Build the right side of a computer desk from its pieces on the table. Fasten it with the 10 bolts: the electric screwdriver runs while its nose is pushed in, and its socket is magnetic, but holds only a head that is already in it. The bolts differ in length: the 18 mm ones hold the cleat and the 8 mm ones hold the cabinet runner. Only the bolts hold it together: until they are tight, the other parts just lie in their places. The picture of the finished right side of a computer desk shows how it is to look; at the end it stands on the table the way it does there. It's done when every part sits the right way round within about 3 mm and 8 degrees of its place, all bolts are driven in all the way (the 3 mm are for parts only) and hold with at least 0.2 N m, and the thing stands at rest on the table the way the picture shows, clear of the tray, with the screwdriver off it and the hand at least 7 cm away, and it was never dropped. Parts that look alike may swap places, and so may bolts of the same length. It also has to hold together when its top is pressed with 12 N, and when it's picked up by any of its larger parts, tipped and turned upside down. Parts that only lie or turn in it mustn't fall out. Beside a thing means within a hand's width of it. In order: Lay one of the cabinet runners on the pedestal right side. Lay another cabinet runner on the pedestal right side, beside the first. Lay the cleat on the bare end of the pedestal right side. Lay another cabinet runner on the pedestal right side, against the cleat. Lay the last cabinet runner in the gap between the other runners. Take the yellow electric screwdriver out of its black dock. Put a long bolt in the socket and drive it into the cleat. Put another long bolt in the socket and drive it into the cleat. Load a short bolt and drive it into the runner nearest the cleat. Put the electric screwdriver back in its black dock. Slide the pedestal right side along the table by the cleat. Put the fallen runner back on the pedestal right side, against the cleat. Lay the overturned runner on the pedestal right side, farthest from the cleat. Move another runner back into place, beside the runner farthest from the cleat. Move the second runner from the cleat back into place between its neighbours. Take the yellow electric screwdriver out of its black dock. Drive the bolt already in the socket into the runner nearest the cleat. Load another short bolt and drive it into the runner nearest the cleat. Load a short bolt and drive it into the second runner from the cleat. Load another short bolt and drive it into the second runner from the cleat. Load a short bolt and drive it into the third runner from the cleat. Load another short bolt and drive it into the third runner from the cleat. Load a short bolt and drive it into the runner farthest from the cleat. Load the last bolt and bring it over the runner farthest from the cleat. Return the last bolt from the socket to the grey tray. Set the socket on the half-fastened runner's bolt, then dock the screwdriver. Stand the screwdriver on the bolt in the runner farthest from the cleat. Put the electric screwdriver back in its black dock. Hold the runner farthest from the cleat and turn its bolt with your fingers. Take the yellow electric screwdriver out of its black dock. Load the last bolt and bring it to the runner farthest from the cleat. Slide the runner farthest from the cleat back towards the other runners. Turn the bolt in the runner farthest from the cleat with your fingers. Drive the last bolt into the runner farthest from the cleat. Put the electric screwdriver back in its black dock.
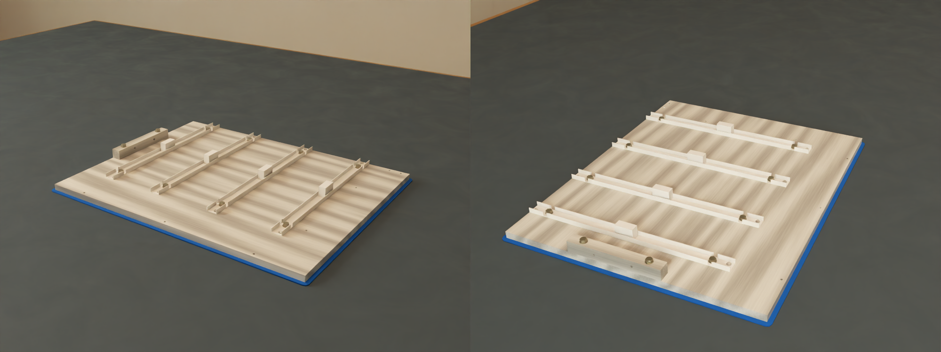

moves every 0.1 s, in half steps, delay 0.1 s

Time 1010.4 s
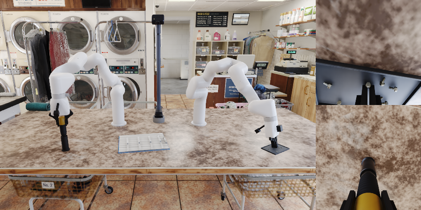C516 R356613551500600500402500481036e380527653 L682651554519596480574500567002e607534619

hold
hold
hold
hold
hold
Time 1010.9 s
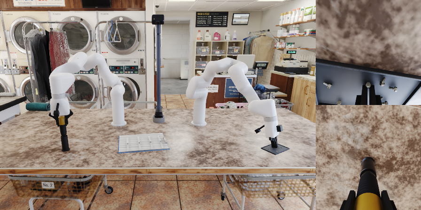C516 R356613551500600500402500481036e380527653 L682651554519596480574500567002e607534619

hold
hold
hold
hold
hold
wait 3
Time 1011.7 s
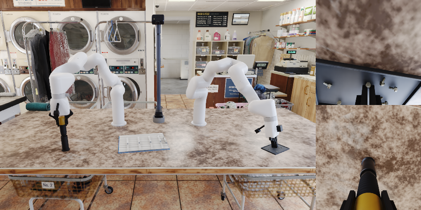C516 R356613551500600500402500481036e380527653 L682651554519596480574500567002e607534619

hold
hold
hold
hold
hold
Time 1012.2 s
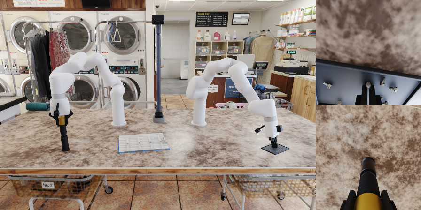C516 R356613551500600500402500481036e380527653 L682651554519596480574500567002e607534619

hold
hold
hold
hold
hold
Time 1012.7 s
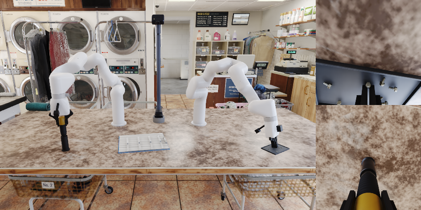C516 R356613551500600500402500481036e380527653 L682651554519596480574500567002e607534619

hold
R500494500 L500498500
R500476500 L498482500500502500500
R500452500 L494466499500506498500
R499424498e526484504 L484462500502518499500
R498412500 L466478504506534500500
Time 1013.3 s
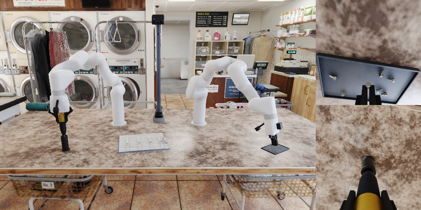C516 R356606551500600500402500481036e381526653 L681646554519596479576499564002e606532621

R499406498 L453484505507548496500
R509410498 L441484504507558496500
R542426498500502498500 L435484506509564496500
R576446501500504498500 L436486509507564496500
R595464501502504499500 L434486508505566495500
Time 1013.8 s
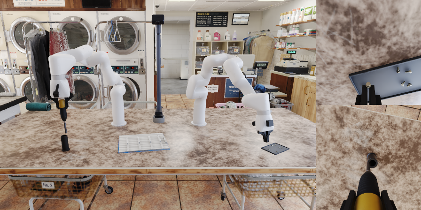C516 R365584551501600500402501483036e391521655 L665642556511597478599492513002e601524631

R598474502503504497500e554480505 L434490508507566496500
R601482507503504495500 L435486506505566495500
R604480504501504494500 L436488507503564497500
R604486506504504493500 L445490507501558496500
R600488505504504493500 L447492505501552496500
